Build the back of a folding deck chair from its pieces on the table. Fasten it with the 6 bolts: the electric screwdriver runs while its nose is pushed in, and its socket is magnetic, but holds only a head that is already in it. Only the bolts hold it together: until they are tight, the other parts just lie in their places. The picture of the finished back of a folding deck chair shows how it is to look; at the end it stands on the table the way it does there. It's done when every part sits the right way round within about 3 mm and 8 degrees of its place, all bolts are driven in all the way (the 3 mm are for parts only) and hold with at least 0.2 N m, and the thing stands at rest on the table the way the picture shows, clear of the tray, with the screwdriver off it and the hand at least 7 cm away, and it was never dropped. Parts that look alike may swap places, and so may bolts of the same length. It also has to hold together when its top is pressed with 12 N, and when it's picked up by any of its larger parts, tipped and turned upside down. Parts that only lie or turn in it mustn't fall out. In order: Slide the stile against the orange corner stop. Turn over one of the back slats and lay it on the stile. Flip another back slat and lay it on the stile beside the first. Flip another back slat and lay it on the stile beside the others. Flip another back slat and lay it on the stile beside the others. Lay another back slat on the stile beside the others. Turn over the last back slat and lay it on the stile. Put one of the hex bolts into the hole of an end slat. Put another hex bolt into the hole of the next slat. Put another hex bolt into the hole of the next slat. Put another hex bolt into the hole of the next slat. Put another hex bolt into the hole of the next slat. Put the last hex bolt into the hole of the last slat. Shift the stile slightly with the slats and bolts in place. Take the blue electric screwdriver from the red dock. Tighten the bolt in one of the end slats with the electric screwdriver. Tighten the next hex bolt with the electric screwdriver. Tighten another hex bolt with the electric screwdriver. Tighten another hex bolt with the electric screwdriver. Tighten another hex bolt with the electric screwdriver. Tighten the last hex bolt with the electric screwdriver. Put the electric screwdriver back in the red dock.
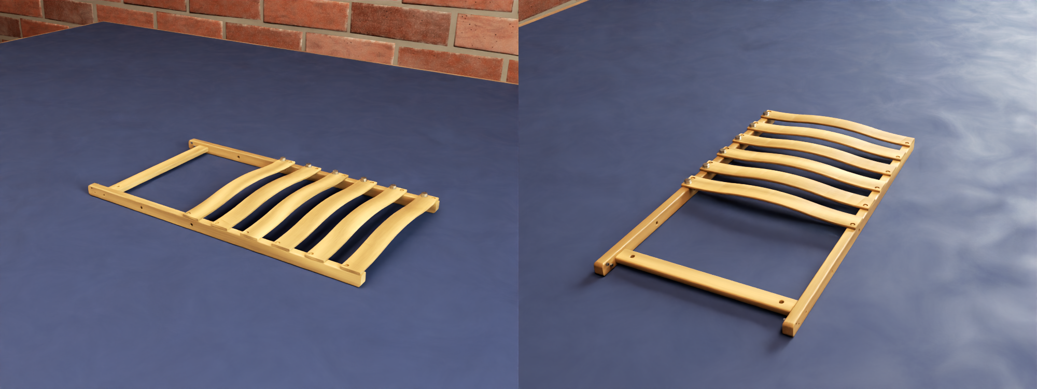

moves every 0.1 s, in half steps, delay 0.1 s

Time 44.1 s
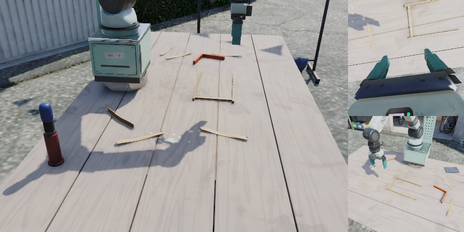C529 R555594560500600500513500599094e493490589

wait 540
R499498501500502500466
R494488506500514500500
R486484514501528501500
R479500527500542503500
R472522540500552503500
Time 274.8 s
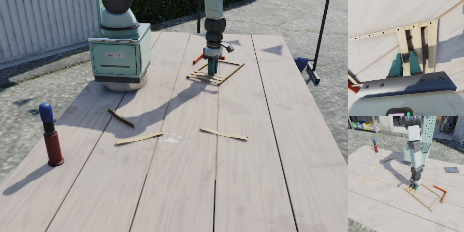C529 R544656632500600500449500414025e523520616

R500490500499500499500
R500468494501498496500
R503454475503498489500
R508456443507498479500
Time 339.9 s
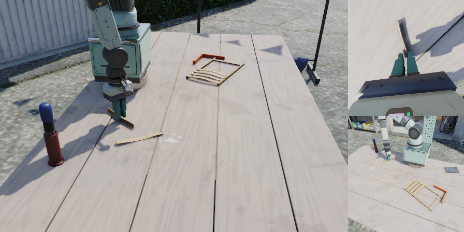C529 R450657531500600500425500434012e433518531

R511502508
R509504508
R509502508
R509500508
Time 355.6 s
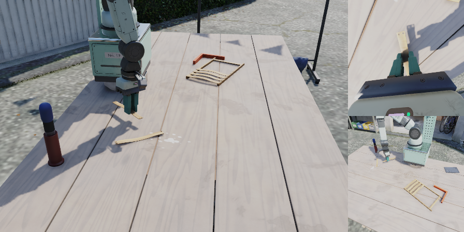C529 R461650531492600496427491432018e449511535

R582466559497494511500
R584472560499494510500
R584474563499494507500
R581476563500494506500
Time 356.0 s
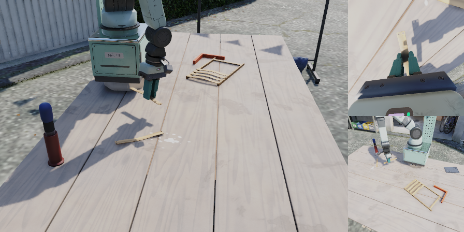C529 R478642543483598493432483429018e467505544

R582480568501494504500
R585484573501494504500
R584490577500496503500
R578492580501496501500
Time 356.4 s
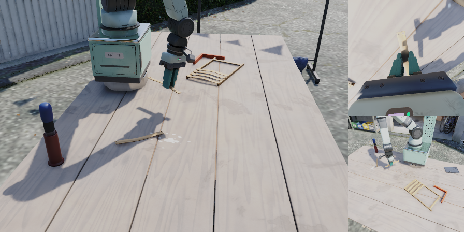C529 R495637557479597492435480426018e479504551

R571496579501494501500
R570498580501494499500e554518525
R568502582501496499500
R568506585501496499500
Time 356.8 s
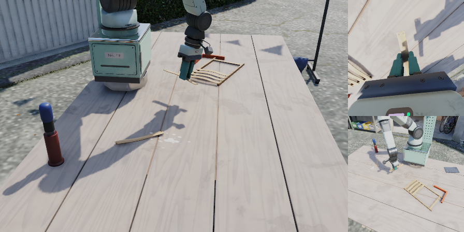C529 R511636574479597491438480424018e492507558

R568508590501494499500
R564506589503494497500
R561506589504494496500
R557508590504496496500
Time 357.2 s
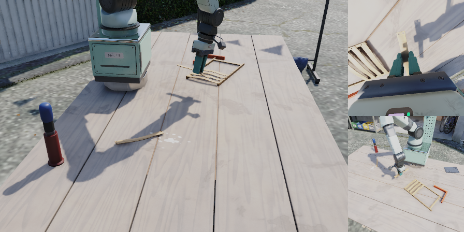C529 R525637592480598492441481421018e504512566

R556512595504496496500
R556516595503494494500
R558520597504494493500
R561520597503494492500e547540555
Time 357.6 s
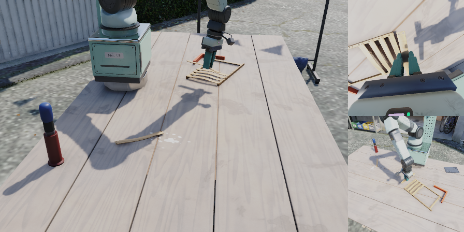C529 R537640612483598493443485419018e515518576

R558522595504496490500
R551526593506494489500
R543532585507494487500
R534536571506496486500
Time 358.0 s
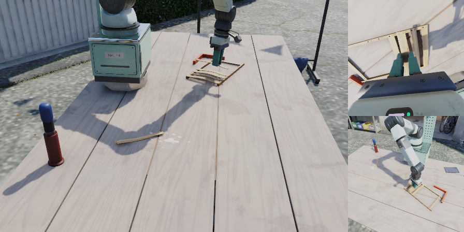C529 R549645632489599496446491416018e524526588

R523536551506496486500
R513536530504496487500
R504526513
hold
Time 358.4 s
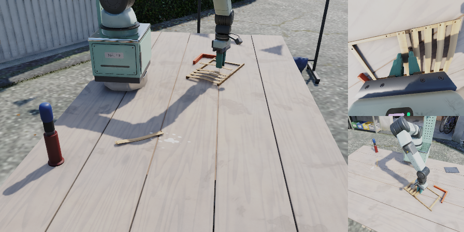C529 R554652644499600499448499414018e528531598

hold
hold
hold
R500500500
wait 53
R500502497
R499504496
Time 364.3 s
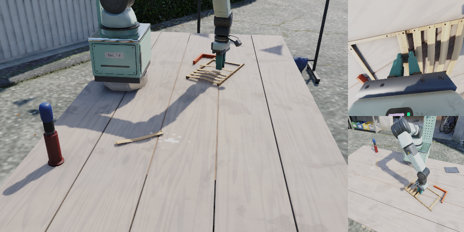C529 R554654644500600500448499414018e529532599

R497510497
R499514499
R500512500
R500506500
